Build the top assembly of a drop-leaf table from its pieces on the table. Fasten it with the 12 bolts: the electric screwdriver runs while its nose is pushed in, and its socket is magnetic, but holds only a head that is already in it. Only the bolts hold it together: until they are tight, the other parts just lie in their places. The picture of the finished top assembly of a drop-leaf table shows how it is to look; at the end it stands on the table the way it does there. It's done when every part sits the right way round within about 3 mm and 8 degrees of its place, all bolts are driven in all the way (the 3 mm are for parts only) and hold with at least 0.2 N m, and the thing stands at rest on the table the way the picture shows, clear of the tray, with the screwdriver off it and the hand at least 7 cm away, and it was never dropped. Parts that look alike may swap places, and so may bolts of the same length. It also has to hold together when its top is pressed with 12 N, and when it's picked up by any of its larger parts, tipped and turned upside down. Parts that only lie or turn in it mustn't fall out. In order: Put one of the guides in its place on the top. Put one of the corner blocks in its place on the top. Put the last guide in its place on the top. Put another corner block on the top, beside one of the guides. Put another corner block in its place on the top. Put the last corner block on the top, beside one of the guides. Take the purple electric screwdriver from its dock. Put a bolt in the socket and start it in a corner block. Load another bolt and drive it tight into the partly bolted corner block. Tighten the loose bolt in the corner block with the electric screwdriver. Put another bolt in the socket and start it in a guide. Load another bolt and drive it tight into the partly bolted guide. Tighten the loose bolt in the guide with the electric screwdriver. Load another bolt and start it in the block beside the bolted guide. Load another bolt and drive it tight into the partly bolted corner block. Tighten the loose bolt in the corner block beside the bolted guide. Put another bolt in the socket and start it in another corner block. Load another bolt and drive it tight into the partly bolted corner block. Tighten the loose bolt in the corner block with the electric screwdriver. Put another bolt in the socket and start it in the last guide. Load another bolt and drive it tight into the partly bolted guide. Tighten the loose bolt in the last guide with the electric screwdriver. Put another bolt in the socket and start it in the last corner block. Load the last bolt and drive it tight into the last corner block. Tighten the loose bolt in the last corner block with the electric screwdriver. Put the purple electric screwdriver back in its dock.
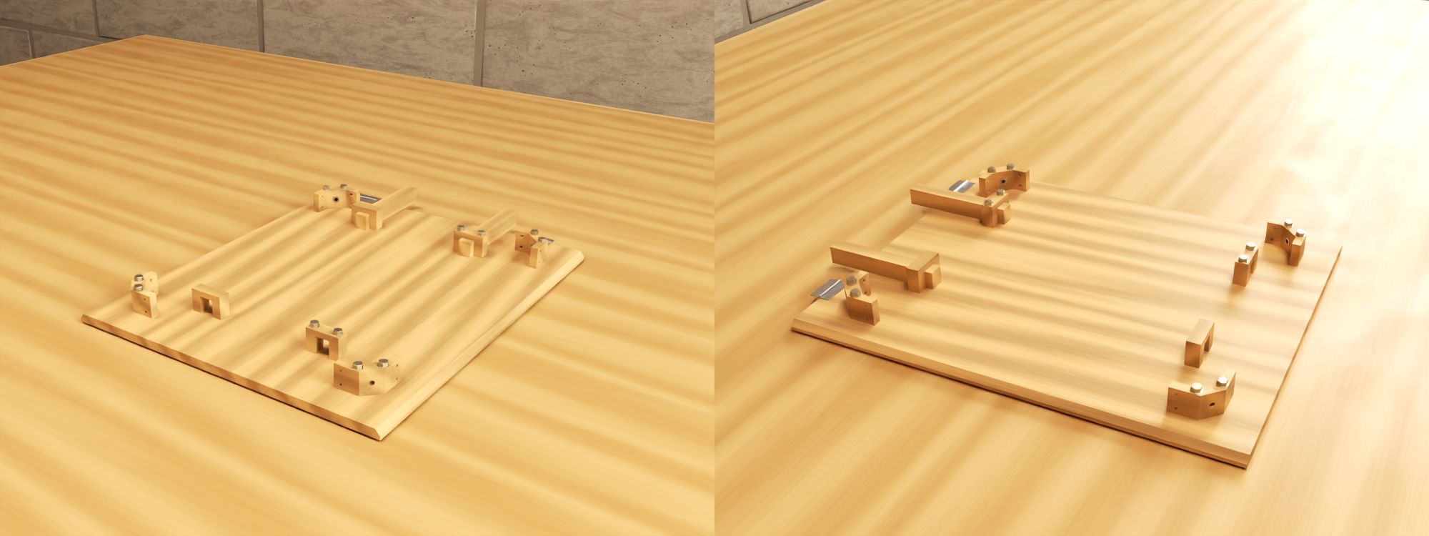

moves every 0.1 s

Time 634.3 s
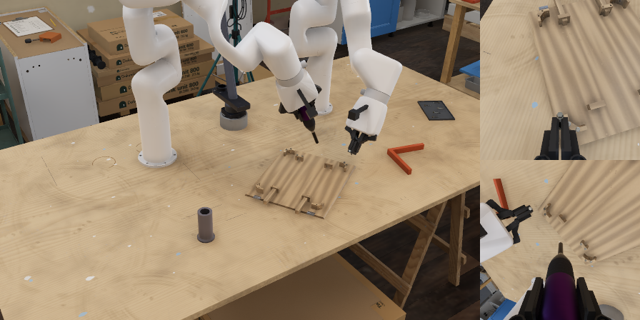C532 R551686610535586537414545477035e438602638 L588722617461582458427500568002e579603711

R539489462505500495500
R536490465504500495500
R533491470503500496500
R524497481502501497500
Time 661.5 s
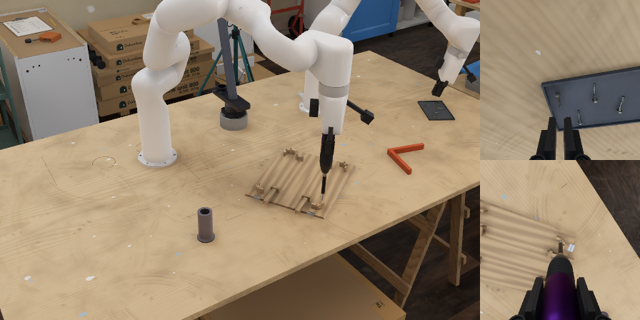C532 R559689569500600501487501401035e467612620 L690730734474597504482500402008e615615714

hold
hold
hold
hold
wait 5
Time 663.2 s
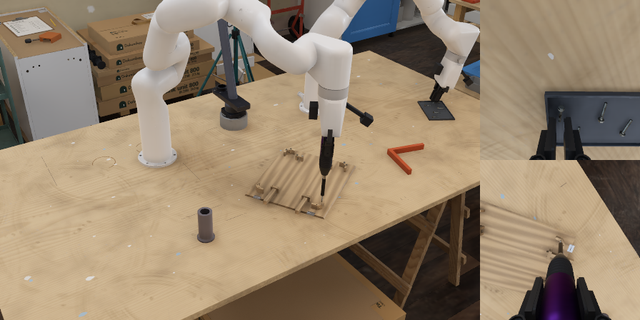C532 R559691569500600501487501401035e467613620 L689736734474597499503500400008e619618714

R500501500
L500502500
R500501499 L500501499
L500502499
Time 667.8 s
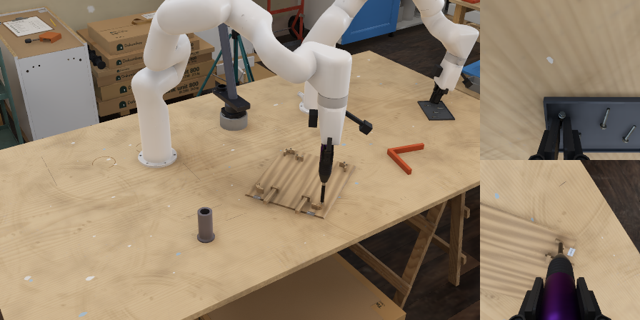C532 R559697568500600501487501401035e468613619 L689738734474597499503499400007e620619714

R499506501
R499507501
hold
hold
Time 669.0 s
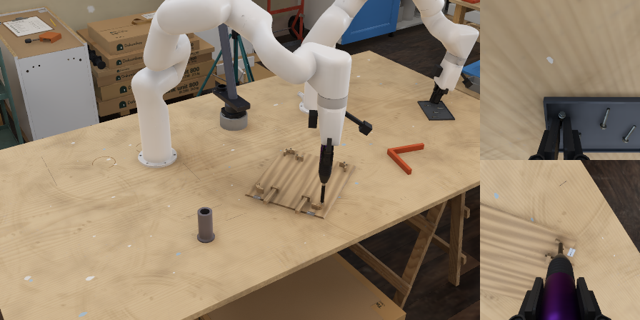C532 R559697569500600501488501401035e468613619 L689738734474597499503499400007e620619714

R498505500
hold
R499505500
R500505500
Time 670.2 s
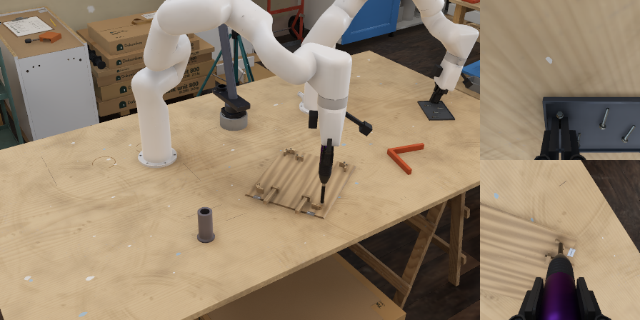C532 R559698568500600501487501401035e468613619 L689738734474597498503499400002e620619714

hold
hold
hold
hold
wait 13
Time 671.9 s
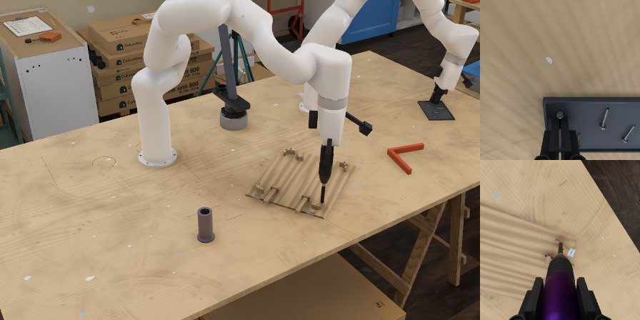C532 R559698568500600501487501401035e468613619 L689738734474597499503499400002e620619714

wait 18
L500499501
R499502500 L500493500
L500486497500501500500
R498501500 L500479487498504499500
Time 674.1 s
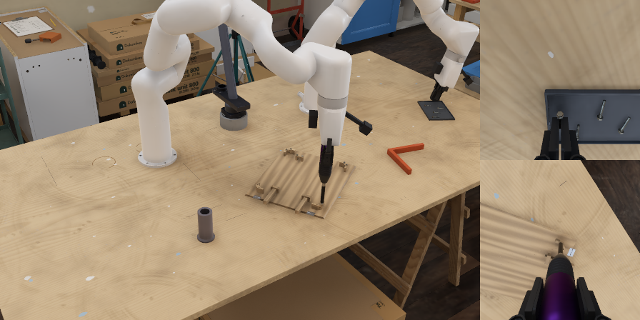C532 R559697568500600501487501401035e468613619 L689734733474597499502499400002e618617714

R499501501 L497480472495509500500
L494483458493513500500
L492487451491516500500
R499501500 L491489447491518499500
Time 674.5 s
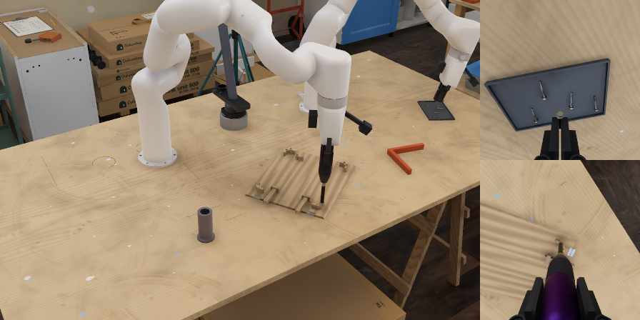C532 R559697569500600501487501401035e468613619 L686728716474596493482488402002e612613714

L489489448490518499500
R499501500 L486491448490518499500
L481493450489518498500
L477494449489519497500
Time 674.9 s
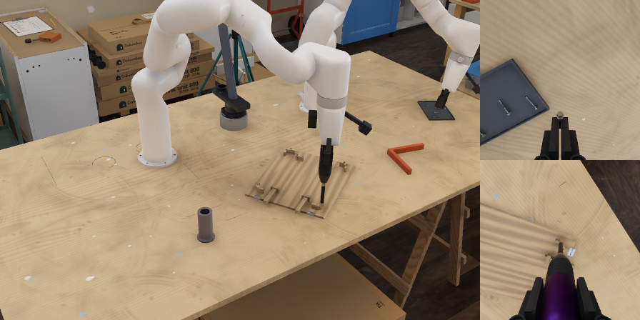C532 R559697568500600501487501401035e467613619 L679724695473595486457476413002e606610713

L473495450489519497500
L472496452490518497500
L469496452489518497500
L467497453489519496500
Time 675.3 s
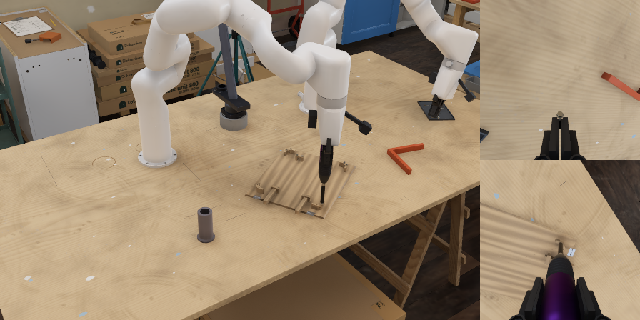C532 R559697568500600501487501401035e467613619 L667723675473594480435466432002e599607714

L467498457489518496500
L465499456489518495500
L464500458490517495500
L463499458490518495500
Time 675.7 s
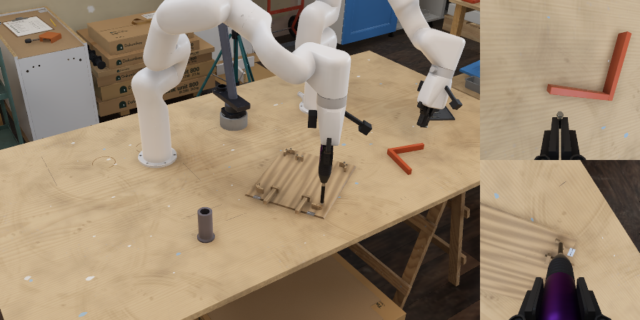C532 R559697568500600501487501401035e467613619 L652722657473592473418463457002e592605715

L464499459490518494500
L463499458489518494500
L461500461489517494500
L459500463489517493500
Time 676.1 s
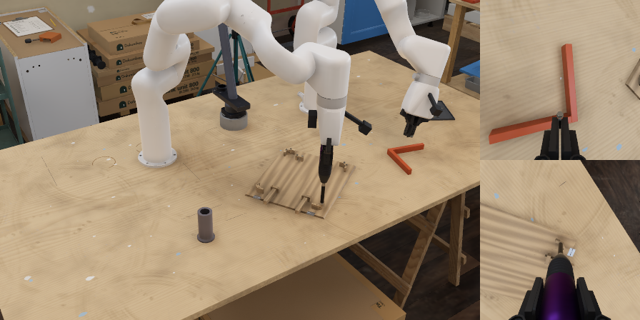C532 R559697568500600501487501401035e467613619 L635722641472590466407466485002e587604714

L457501466489517493500
L454501467489518492500
L451503470489518492500
L451502474489517491500
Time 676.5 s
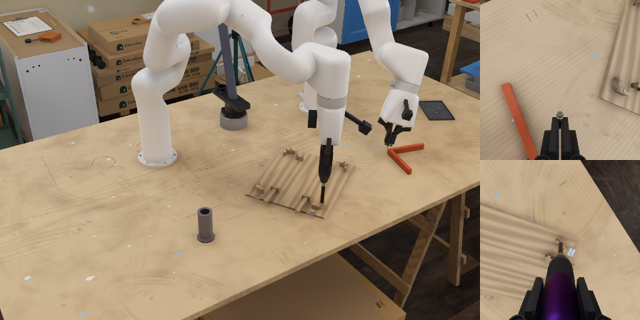C532 R559697568500600501487501401035e467613619 L616722628473587459404477514002e583603714

L450502479489517491500
L447502482489517491500
L450502486490516491500
L455502488491514492500
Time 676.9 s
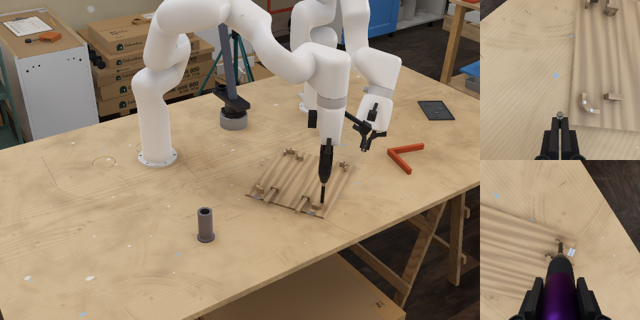C532 R559697568501600501487501401035e467613619 L595723621473584452408493539002e578603714

L461500489492511494500
L477495491495506496500
L489493493498503498500
hold
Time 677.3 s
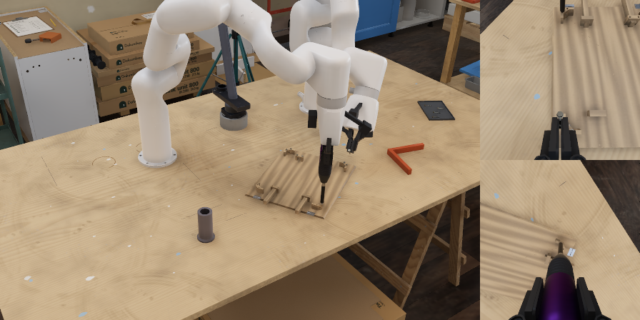C532 R559697568501600501487501401035e467613619 L586722618473582450412500547002e575603715

L499499499
hold
hold
hold
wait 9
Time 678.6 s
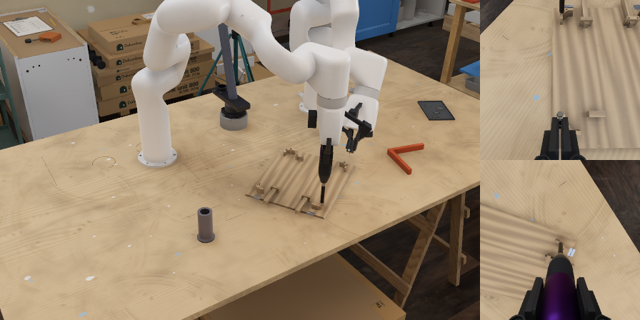C532 R559697568501600501487501401035e467613619 L586722618473582450412500547002e575603715

R498501498502500500500
R496501493505500498500
R492502487510500495500
R490503482513500494500
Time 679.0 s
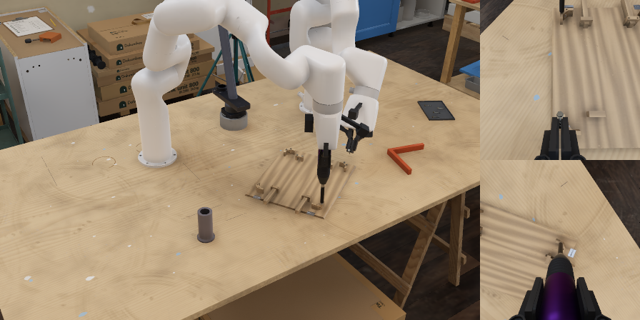C532 R556697565506599510488511401035e466613618 L586722618473582450412500547002e575603715

R489504480515500493500
R489506479515500493500
R490506481513500494500
R491506483512500495500
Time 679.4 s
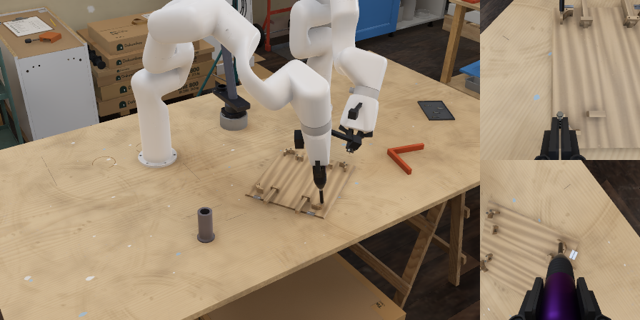C532 R552699557517594530490532406035e465616609 L586722618473582450412500547002e575603715

R494505487509500496500
R496503491505500498500
hold
R499499498
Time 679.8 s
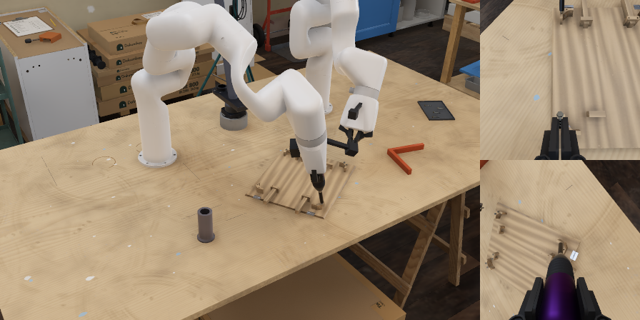C532 R551700554520591537491539408035e465618605 L586722618473582450412500547002e575603715

R499497498
R499495498
R499494499
hold
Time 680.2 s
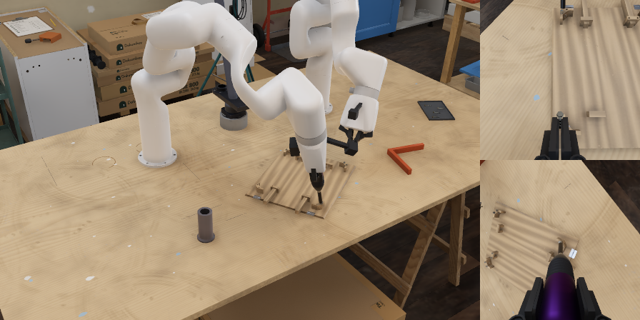C532 R550699554519591536491538408035e465618605 L586722618473582450412500547002e575603715

hold
R501498499501500499500
hold
hold
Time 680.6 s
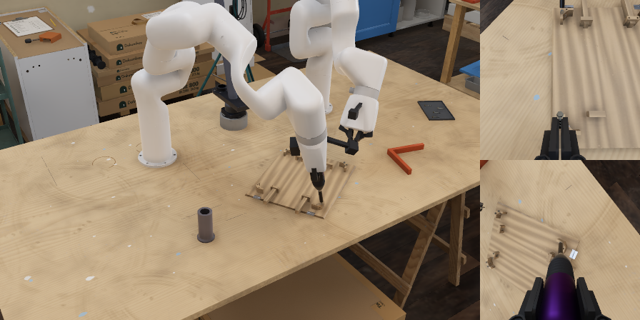C532 R551699554520591537491539408035e465618605 L586722618473582450412500547002e575603715

hold
hold
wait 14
R500495500
R500490501
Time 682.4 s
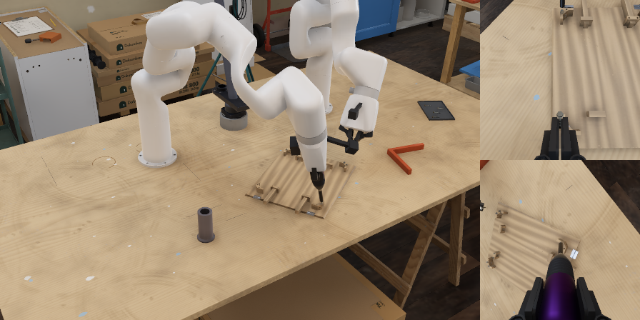C532 R551698554520591537491539408035e465618605 L586722618473582450412500547002e575603715

R503483506
R508478515502500499500
R516478528504499498500
R520480536505500498500
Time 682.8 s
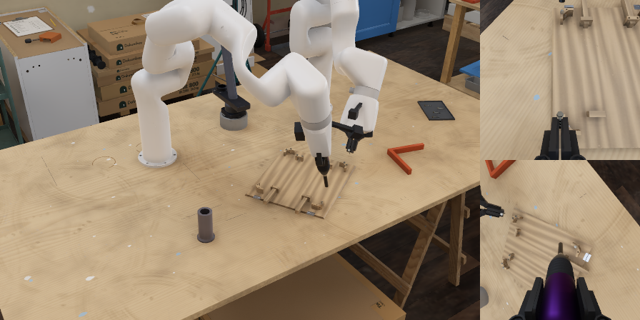C532 R555690562521589540492542410035e464616607 L586722618473582450412500547002e575603715

R523484542506500497500
R524487544506500497500e503495513
R523490542506500497500
R523489543506500497500
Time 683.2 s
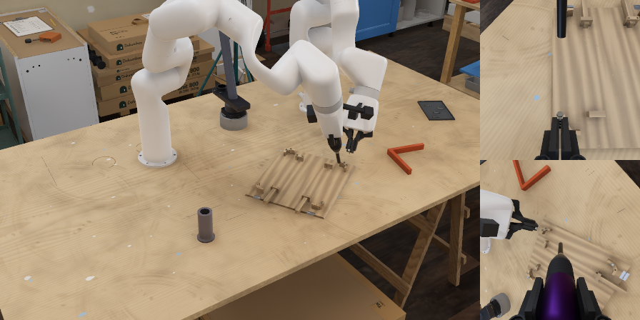C532 R565685579525585547494550413035e465614612 L586722618473582450412500547002e575603715

R520491538505500498500
R517494533505500498500
R512500523
R507505513
